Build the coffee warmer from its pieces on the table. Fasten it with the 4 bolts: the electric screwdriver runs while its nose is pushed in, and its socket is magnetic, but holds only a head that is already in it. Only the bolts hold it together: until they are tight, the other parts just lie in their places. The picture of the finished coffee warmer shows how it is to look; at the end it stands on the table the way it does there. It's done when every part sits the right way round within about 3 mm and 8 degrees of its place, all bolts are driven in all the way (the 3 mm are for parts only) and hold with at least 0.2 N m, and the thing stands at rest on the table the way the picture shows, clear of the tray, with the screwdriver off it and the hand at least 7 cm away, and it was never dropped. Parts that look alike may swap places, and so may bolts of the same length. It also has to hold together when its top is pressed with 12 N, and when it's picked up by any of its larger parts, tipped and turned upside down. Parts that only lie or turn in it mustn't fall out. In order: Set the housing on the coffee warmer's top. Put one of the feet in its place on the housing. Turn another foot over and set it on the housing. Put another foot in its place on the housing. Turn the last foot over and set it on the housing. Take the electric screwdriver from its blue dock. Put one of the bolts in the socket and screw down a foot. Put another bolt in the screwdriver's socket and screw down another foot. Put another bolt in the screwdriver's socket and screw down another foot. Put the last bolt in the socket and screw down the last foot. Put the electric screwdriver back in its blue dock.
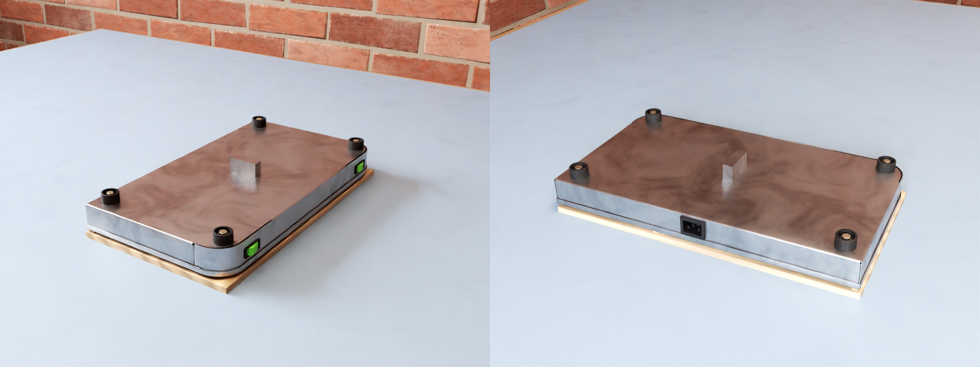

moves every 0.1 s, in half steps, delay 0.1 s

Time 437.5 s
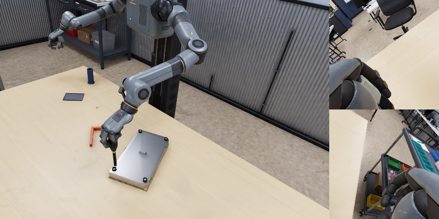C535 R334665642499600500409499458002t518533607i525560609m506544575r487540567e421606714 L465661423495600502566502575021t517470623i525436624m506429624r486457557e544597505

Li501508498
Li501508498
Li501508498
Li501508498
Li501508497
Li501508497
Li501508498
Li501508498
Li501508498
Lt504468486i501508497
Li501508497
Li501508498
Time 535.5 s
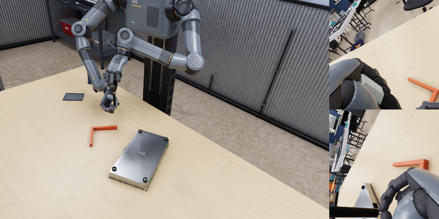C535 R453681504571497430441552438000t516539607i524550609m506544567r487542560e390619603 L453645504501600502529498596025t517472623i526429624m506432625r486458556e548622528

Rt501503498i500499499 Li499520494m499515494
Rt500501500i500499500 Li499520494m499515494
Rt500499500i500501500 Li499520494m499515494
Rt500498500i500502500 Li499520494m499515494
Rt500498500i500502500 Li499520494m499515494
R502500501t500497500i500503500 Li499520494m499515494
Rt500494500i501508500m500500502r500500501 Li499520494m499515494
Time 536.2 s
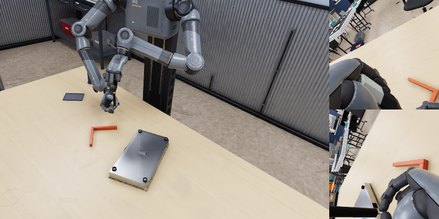C535 R453681504571497430441552438000t516537607i524552609m506544567r487542560e390619603 L453645504501600502529498596025t517472623i526429624m506432625r486458556e548622528

Rt501493500i501510500m500499504r500499504 Li499520494m499515494
Rt501496500m500500505r500499505 Li499520494m499515494
Rm500500505r500499505 Li499520494m499515494
R497500500i500501500 L500494500i499520494m499515494
R484504506m500500502 L502480494i499520494m499515494
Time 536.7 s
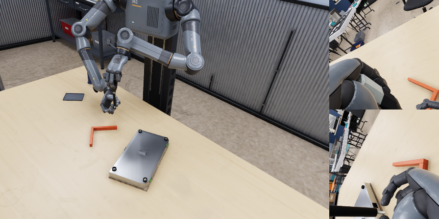C535 R454681504571497430441552438006t517531607i525562609m506544572r487541565e390619603 L453645504501600502529498596025t517472623i526429624m506432625r486458556e548622528

R468506511502498504500r500500501 L502468480500502500500i499520494m499515494
R444502517506496512500m500500501 L507478449i499520494m499515494
R425494520512494521500i500499500e449446518 L511496418500504500500i499520494m499515494
R414488525515492528500 L513506404500506500500i499520493m499515494
R412482528515490530500 L515506403500506500500i499520493m499515494
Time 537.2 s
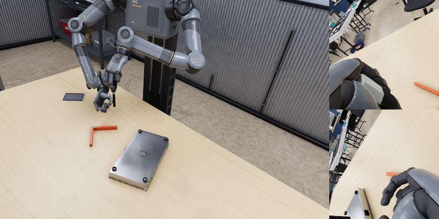C535 R442682508572507431438550439006t517531607i525562609m506544575r487540567e383612606 L455641494501600502531497595025t517472623i526429624m506432625r486458556e549619525

R409480532516488533500 L516504404499504502500i499520494m499515494e513474482
R407480535516488533500i500499500 L516504404497504500500i499519494m499515494
R408480538517488531500i500500499 L515504403497506500500i499519494m499515494
R408480541517490531500i500500499 L514504400499506502500i499520494m499515494
R407482542516490533500i500501500 L515506398499506502500i499520494m499515494
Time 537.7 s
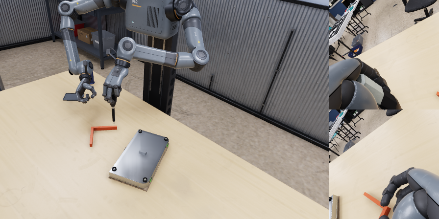C535 R418678517572538442431539440005t517531607i525561609m506544575r487540567e370593615 L458643468502600502535497593025t517472623i526429624m506432624r486458556e550612521

R409482543514488532500e481432533 L516510401i499520494m499515494
R408480548515488530500t501502499i500498499m500500499r500500499 L516514404497504500500i499520494m499515494
R408480551517490531500t501505498i500495498m500500497r500500497 L515522405497506500500i499520494m499515494
R410482554517490531500t501506498i500494498 L514534410497506500500i499520494m499515494
R411484557516488533500t500503500i500498500m500500497r500500497 L515542415497506500500i499520494m499515494
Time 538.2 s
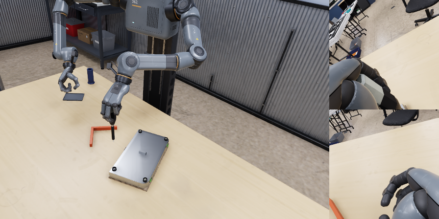C535 R392674530561566456426527438003t518533607i525560608m506544574r487541565e365575625 L462647441501600502540497592025t516472623i526429624m506432624r486458556e545607516

R413486561516488533500t499497502i500503502m500500502r500500503e501448533 L513548426i499520494m499515494
R416484563517490531500m500500503 L509548438497504500500i499520494m499515494e452486491
R419484563517490531500r500500503 L505538457497504500500i499519494m499515494
R422486565519490533500t500499500 L506526475i499520494m499515494
R426482563517490534500 L500506490i499520494m499515494
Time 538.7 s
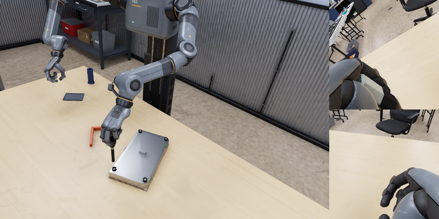C535 R368671547542587473426514434003t517532608i525560609m506544575r487540567e366563636 L465660423501600502544497590025t516472623i526429624m506432624r486458556e533604514

R428484564516490533500 Li499520494m499515494
R430484565517490531500t500501500 Li499519494m499515494
R437484566517490531500 Li499519494m499515494
R445486561517490531500 Li499520494m499515494
R454488555515492528500 Li499520494m499515494
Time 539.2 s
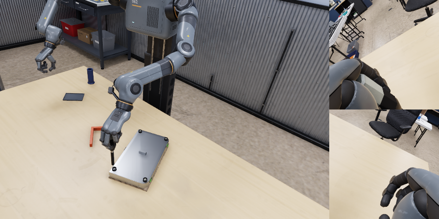C535 R350668563518598488430504429003t517533607i525560609m506544575r487540567e369556647 L465661422501600501544498590025t516472623i526429624m506432624r486458556e531603514

R470492543511494520500 Li499520494m499515494
R482494526506496512500 Li499520494m499515494
R491496513504498505500 Li499520494m499515494
Lt506467486i499519494m499515494
Li499519494m499515494
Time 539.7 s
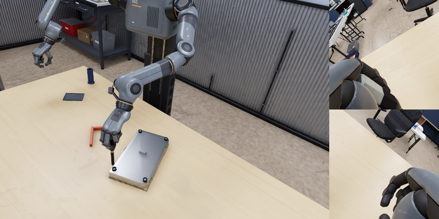C535 R340665574499600499434499425003t517533607i525560609m506544575r487540567e371554652 L465661422501600501544498590025t516472623i526430624m506432624r486458556e531603514

Li499520494m499515494
R502500501 Li499520494m499515494
Li499520494m499515494
Li499520494m499515494
Li499520494m499515494
Li499520494m499515494
Li499520494m499515494
Li499520494m499515494
Li499520494m499515494
Li499520494m499515494
Li499520494m499515494
Li499520494m499515494
Lt507467486i499520494m499515494
Li499520494m499515494
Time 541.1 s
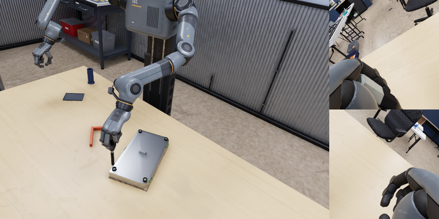C535 R340665574499600499434499425003t517533607i525560609m506544575r487540567e371554652 L465661421501600501544498590025t516472623i526429624m506432624r486458556e531603514

Li499520494m499515494
Lt505467486i499520494m499514494
Li499520494
Li499520494
Li499520494m499514494
